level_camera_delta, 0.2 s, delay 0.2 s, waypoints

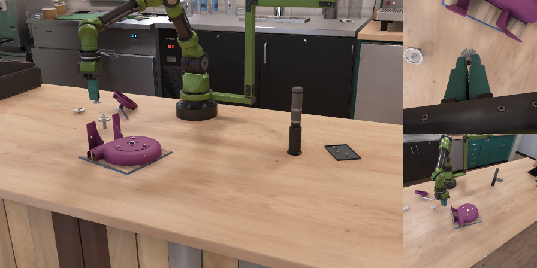R -372 441 1547, -1 100 0, -7 -1 -100, 8. Camera 614, -1 36 93, 100 2 0

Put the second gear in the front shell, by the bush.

R515489484500465500498
